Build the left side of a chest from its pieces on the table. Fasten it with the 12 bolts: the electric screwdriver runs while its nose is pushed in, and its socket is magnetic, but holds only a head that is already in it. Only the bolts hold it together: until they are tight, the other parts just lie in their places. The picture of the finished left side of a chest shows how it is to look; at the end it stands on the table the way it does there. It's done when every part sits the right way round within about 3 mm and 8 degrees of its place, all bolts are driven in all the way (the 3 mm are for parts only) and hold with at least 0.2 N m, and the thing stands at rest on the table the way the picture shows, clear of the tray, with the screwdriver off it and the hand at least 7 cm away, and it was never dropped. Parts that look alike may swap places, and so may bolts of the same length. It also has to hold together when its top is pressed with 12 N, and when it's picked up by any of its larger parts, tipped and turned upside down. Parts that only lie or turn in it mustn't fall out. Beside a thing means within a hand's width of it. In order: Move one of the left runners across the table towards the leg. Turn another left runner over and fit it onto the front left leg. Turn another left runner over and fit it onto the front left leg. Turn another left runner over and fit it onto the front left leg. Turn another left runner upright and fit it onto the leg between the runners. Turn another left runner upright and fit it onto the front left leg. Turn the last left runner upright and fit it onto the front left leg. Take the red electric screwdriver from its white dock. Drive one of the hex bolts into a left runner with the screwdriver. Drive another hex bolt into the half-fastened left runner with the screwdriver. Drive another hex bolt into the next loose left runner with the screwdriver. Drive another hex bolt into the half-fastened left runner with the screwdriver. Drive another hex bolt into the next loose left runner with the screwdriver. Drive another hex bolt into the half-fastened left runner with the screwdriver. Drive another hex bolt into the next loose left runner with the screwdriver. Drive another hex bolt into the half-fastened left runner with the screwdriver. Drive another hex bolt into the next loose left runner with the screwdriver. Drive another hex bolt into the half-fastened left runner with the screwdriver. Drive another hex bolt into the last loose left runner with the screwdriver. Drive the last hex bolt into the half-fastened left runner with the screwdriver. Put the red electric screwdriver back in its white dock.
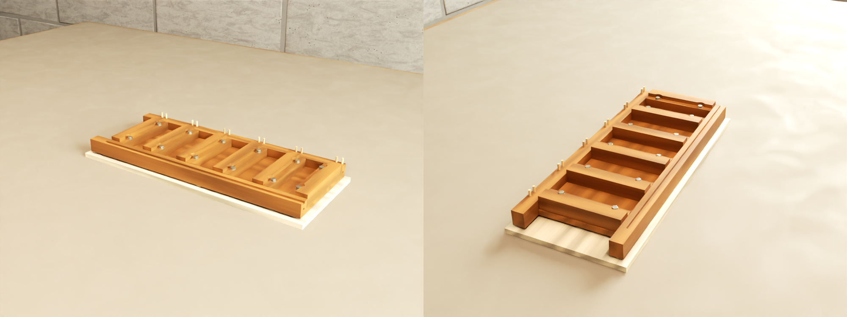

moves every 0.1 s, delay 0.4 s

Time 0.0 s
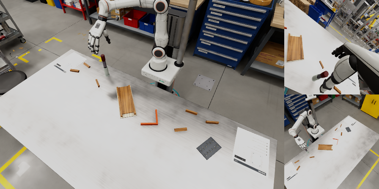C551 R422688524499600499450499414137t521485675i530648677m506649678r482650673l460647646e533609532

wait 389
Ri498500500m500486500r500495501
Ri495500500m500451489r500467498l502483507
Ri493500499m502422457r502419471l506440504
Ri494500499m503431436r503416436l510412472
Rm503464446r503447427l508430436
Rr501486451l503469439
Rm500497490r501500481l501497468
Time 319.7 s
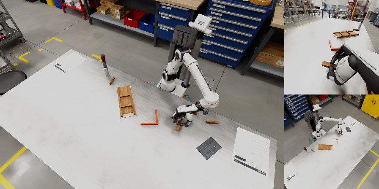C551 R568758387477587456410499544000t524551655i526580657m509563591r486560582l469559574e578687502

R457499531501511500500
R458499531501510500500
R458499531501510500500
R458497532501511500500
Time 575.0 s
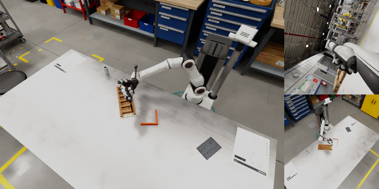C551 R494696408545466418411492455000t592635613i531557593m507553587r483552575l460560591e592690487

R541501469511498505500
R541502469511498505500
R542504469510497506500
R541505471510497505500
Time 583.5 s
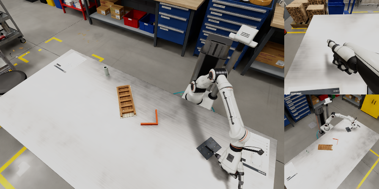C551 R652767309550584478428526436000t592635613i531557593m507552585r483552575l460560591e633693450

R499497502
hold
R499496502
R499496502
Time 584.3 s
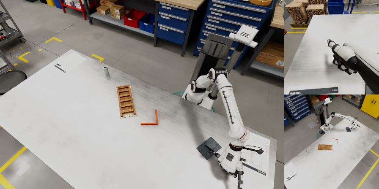C551 R651767309550584479428527436000t592635613i531557593m508552584r483552575l460560591e633692451

R501497498
R502497497
R502497497
R502497498
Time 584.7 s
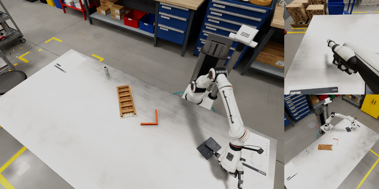C551 R651766310550584478428527436000t592635613i531557593m508552584r483552575l460560591e633692451

hold
hold
hold
hold
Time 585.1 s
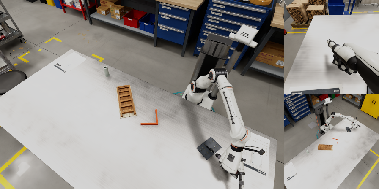C551 R652766308550584478428527436000t592635613i531557593m508552584r483552575l460560591e633693449

hold
hold
hold
hold
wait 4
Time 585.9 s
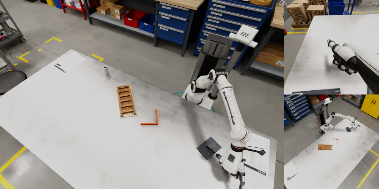C551 R653766308550584478428526436000t592635613i531557593m508552584r483552575l460560591e633693449

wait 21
R499494501
R498486502
R494477504499501501500
R487472506498501501500
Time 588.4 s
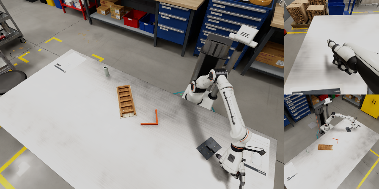C551 R653766308550584478428526436000t592635613i531557593m508552584r483552575l460560591e633693449

R480473509497501500500
R473475512495502499500
R467475515494503498500
R460474518493503498500
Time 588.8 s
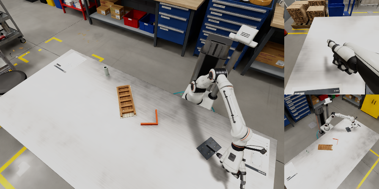C551 R652761308550583477428526436000t592635613i531557593m508552584r483552575l460560591e633692451

R456474521492503499500
R455477522492504499500
R455480522492504498500
R454481523492504498500
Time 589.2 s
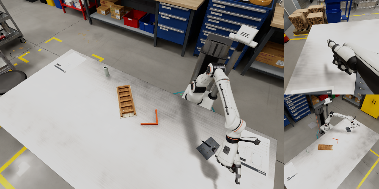C551 R639748313552579467426522436000t592635613i531557593m508552584r483552575l460560591e629686464

R455481524493504499500
R456482524493504499500
R457483523492504499500
R457483525492504498500
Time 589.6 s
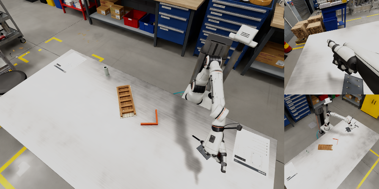C551 R622740320552573455424516437000t592635613i531557593m508552584r483552575l460560591e627683474

R457483526493503498500
R456484526493503499500
R457484526493504499500
R457485527493504498500
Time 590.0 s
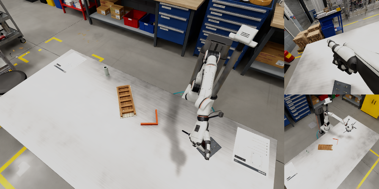C551 R602732330551564443421511440000t592635613i531557593m508552584r483552575l460560591e628682486

R457485527492503498500
R456486526492503498500
R457486526493504498500
R459486527493504498500
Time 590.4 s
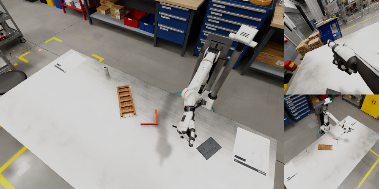C551 R583724340550554433418506444000t592635613i531557593m508552584r483552575l460560591e630681492

R460485527493503498500
R460485527493503499500
R458486528492503498500
R458487529492503498500
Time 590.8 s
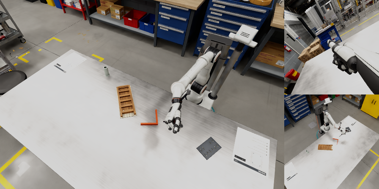C551 R564717351548543424415502448000t592635613i531557593m508552584r483552575l460560591e630681493

R458489528493504498500
R460488528493504498500
R460489529492503498500
R460489529492503498500
